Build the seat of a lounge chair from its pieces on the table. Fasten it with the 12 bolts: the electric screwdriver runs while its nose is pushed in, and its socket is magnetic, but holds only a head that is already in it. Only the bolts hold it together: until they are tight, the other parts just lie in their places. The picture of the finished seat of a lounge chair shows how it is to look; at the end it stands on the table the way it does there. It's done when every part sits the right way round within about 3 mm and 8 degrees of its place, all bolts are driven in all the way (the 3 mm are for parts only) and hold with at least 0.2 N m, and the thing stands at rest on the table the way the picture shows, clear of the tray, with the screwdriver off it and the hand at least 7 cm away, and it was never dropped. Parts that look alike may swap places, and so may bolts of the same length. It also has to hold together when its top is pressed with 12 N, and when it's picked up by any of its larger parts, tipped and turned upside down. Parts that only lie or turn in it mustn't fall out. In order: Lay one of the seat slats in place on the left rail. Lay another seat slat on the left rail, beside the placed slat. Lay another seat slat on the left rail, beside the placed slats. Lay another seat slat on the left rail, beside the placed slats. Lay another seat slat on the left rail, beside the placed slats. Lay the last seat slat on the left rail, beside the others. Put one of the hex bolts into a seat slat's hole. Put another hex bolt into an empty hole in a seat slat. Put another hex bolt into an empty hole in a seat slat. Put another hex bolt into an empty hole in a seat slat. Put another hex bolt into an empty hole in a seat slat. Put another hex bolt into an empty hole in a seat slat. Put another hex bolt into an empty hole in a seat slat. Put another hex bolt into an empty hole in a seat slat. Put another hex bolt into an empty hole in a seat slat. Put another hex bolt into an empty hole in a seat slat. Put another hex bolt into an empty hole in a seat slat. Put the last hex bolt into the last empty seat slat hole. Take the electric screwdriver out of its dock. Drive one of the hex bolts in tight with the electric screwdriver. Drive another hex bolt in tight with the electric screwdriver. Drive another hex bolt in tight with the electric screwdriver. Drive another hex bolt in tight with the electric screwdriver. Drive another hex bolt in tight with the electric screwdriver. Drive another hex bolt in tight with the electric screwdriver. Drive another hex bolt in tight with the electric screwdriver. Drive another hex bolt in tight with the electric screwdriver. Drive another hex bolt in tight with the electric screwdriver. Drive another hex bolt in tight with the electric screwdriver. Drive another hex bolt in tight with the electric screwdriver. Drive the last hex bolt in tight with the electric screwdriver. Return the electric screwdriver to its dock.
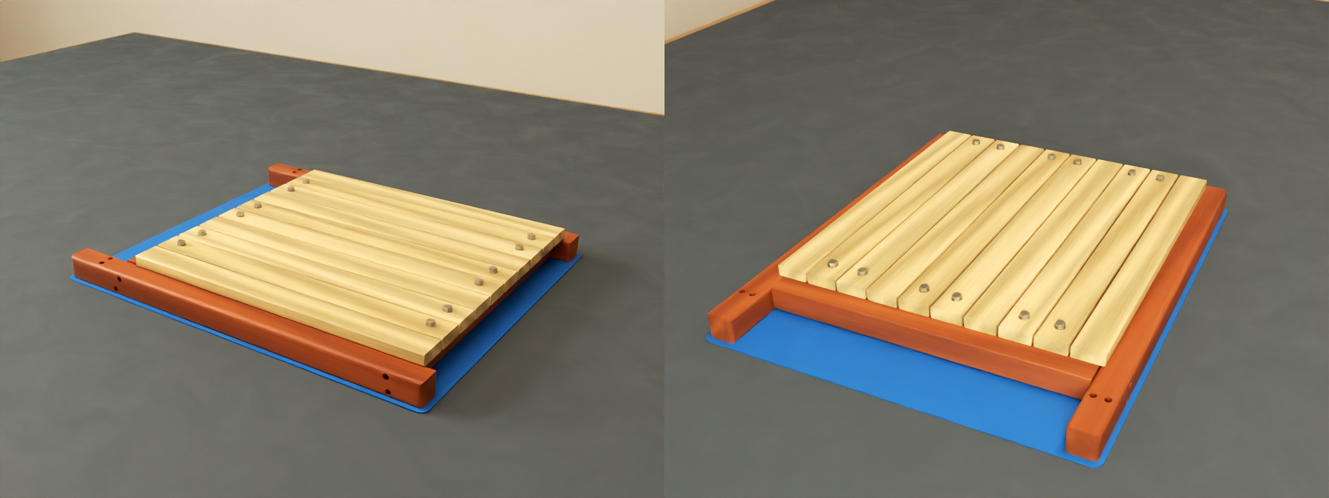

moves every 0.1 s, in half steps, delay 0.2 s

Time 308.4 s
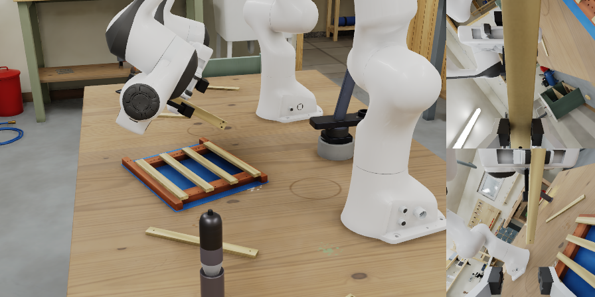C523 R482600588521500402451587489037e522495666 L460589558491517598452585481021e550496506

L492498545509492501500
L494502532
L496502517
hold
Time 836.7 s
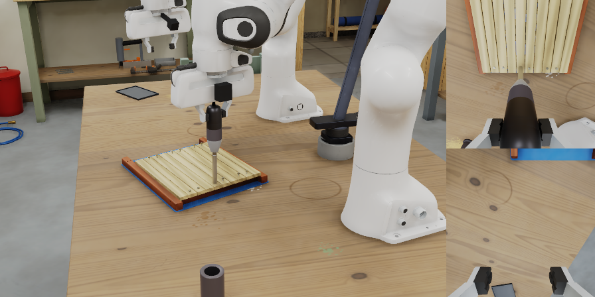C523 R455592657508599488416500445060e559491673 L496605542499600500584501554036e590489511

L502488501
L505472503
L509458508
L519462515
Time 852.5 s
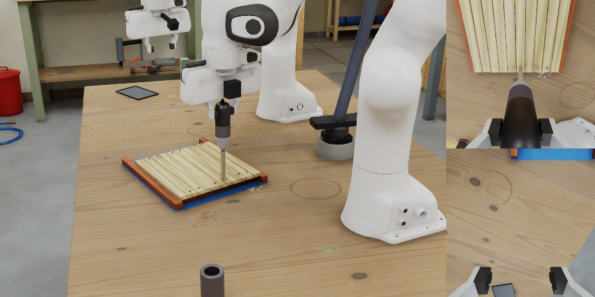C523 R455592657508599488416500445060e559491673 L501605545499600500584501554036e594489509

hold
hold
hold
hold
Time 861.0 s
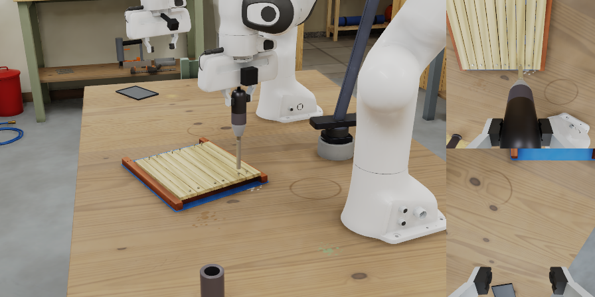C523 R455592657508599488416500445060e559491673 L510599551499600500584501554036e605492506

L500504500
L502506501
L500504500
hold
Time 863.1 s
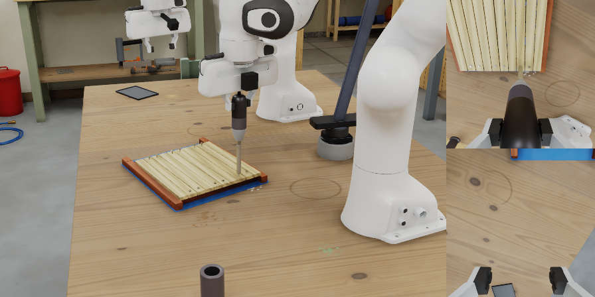C523 R455592657508599488416500445060e559491673 L511602551499600500584501554036e603491506

hold
L500502500
hold
hold
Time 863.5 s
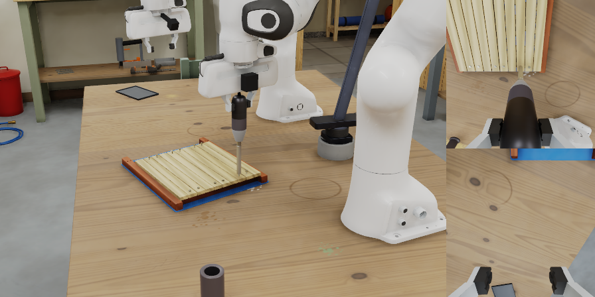C523 R455592657508599488416500445060e559491673 L511603552499600500584501554036e602491507

hold
L500504500
L500506500
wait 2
L500504500
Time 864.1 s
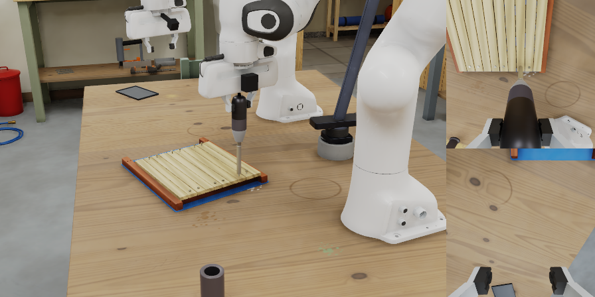C523 R455592657508599488416500445060e559491673 L511603552499600500584501554036e602491507

L500506500
hold
hold
hold
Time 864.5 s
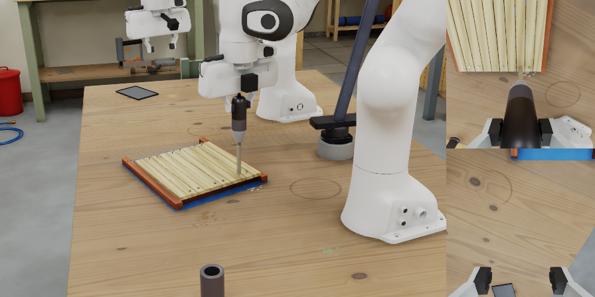C523 R455592657508599488416500445060e559491673 L511603552499600500584501554036e602491507

L501506498
hold
hold
hold
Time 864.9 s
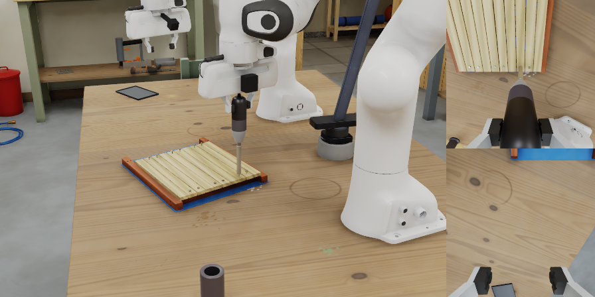C523 R455592657508599488416500445060e559491673 L511603551499600500584501554036e602491507

L502506501
hold
hold
hold
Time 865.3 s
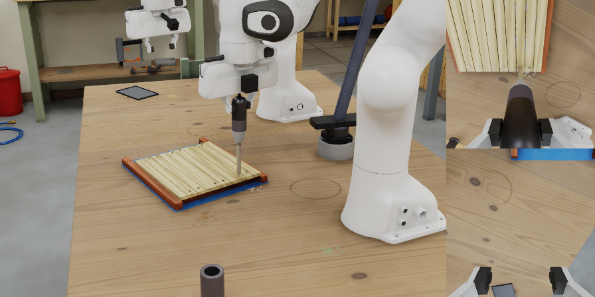C523 R455592657508599488416500445060e559491673 L511603552499600500584501554036e602491507

hold
L500506500
hold
hold
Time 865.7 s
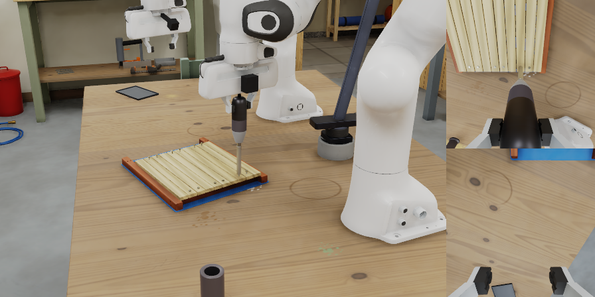C523 R455592657508599488416500445060e559491673 L511604552499600500584501554036e602491507

hold
L501506498
hold
hold
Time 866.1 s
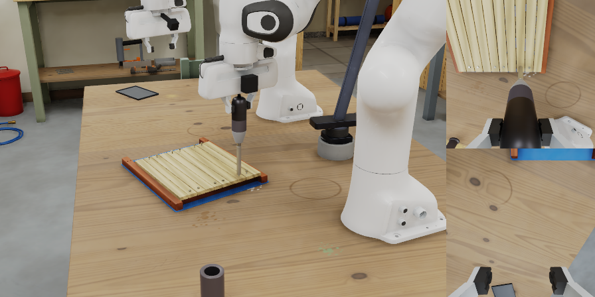C523 R455592657508599488416500445060e559491673 L511604552499600500584501554036e601491507

L502506501
hold
hold
hold
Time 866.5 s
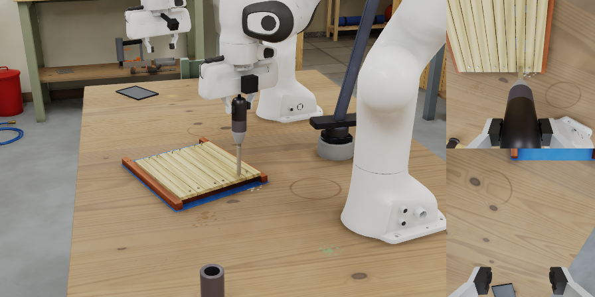C523 R455592657508599488416500445060e559491673 L511604552499600500584501554036e601491507

L500506500
hold
L501506498
hold
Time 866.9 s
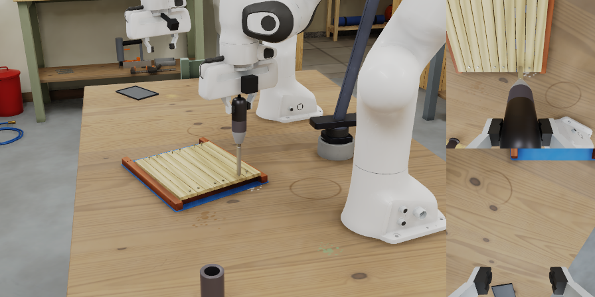C523 R455592657508599488416500445060e559491673 L511604552499600500584501554036e601491507

hold
L502506501
L500508500
hold
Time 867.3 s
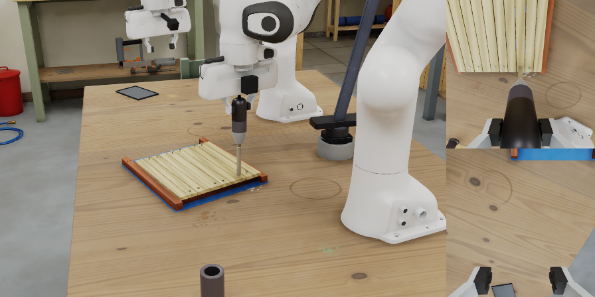C523 R455592657508599488416500445060e559491673 L511604551499600500584501554036e601491507

hold
hold
hold
hold
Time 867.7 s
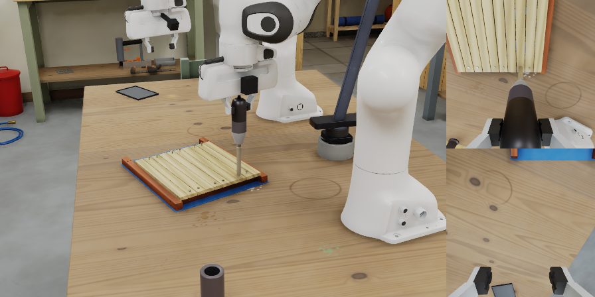C523 R455592657508599488416500445060e559491673 L511604552499600500584501554036e601491507

hold
hold
hold
hold
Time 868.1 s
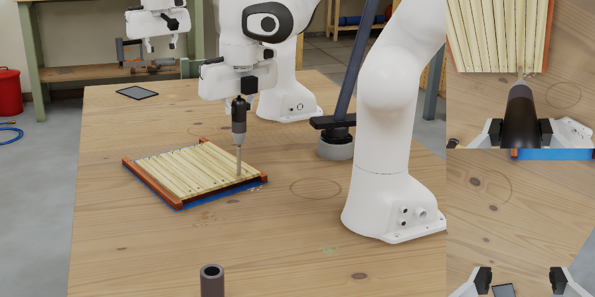C523 R455592657508599488416500445060e559491673 L511604552499600500584501554036e601491507

L502506501
hold
hold
L501506498
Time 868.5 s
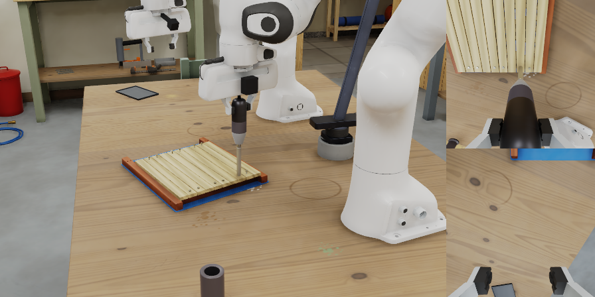C523 R455592657508599488416500445060e559491673 L511604552499600500584501554036e601491507

hold
hold
L500506500
hold
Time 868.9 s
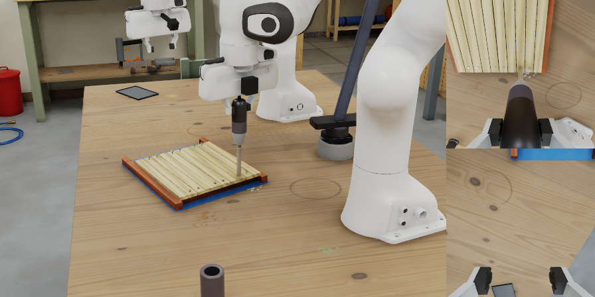C523 R455592657508599488416500445060e559491673 L511605551499600500584501554036e601491507

hold
hold
L502506501
hold
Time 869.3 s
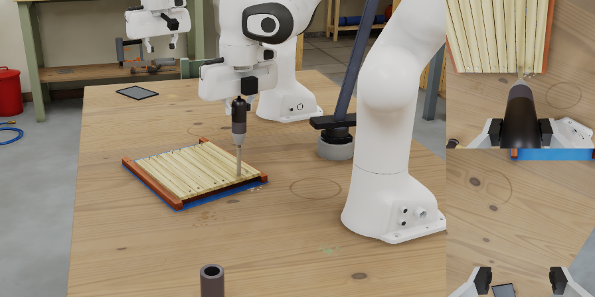C523 R455592657508599488416500445060e559491673 L511605552499600500584501554036e601491507

hold
L501506498
hold
hold
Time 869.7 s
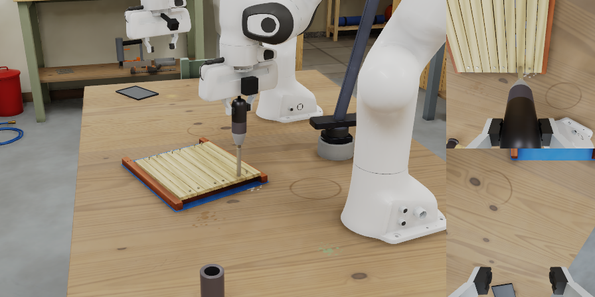C523 R455592657508599488416500445060e559491673 L511605552499600500584501555036e601491507

hold
hold
hold
hold
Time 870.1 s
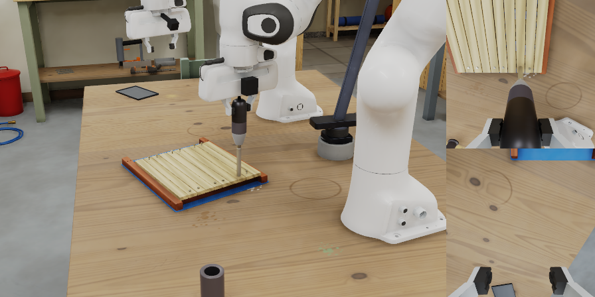C523 R455592657508599488416500445060e559491673 L511605551499600500584501554036e601491507

hold
hold
hold
hold
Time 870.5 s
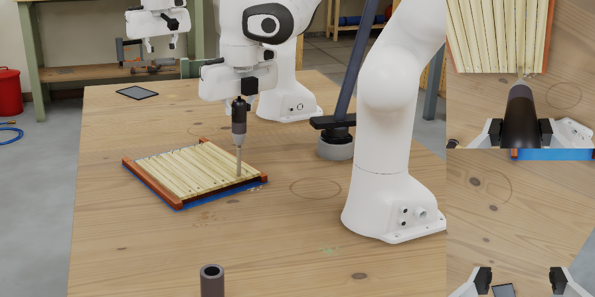C523 R455592657508599488416500445060e559491673 L511605551499600500584501554036e601491507

hold
hold
hold
hold
hold
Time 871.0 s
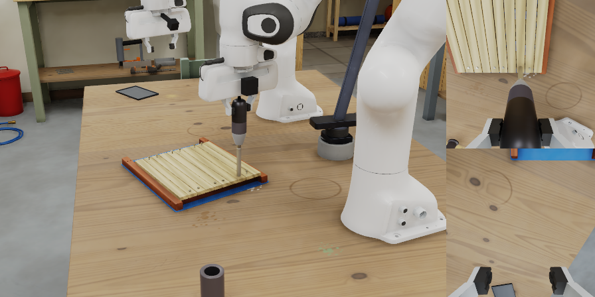C523 R455592657508599488416500445060e559491673 L511605551499600500584501554036e601491507

hold
hold
hold
hold
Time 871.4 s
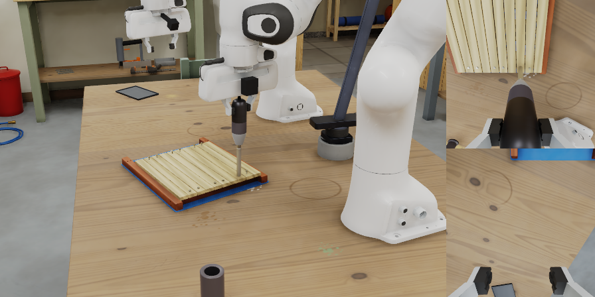C523 R455592657508599488416500445060e559491673 L511605551499600500584501554036e601491507

hold
hold
hold
hold
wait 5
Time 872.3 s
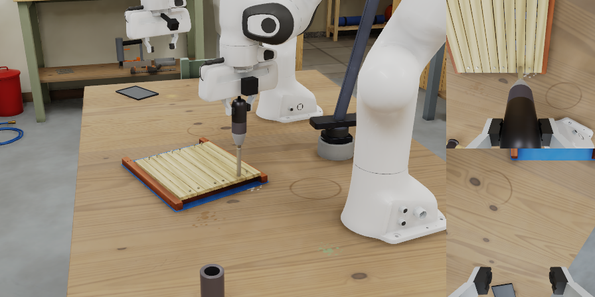C523 R455592657508599488416500445060e559491673 L511605551499600500584501554036e601491507

hold
hold
hold
hold
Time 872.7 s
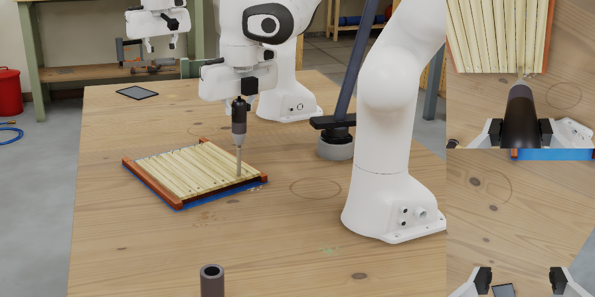C523 R455592657508599488416500445060e559491673 L511605551499600500584501554036e601491507

hold
hold
hold
hold
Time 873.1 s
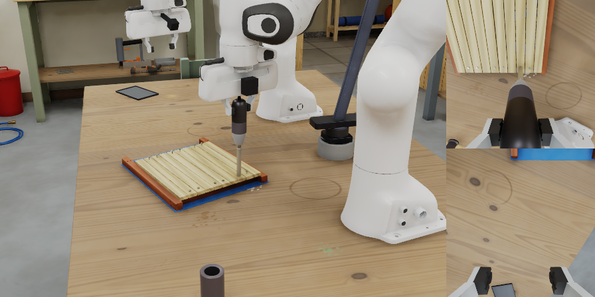C523 R455592657508599488416500445060e559491673 L511605551499600500584501554036e601491507

hold
hold
hold
hold
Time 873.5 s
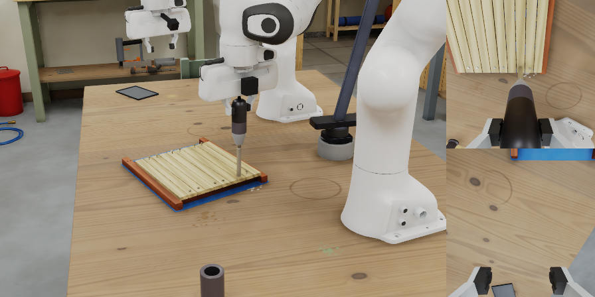C523 R455592657508599488416500445060e559491673 L511605551499600500584501554036e601491507

hold
hold
hold
L502500501
L502492501
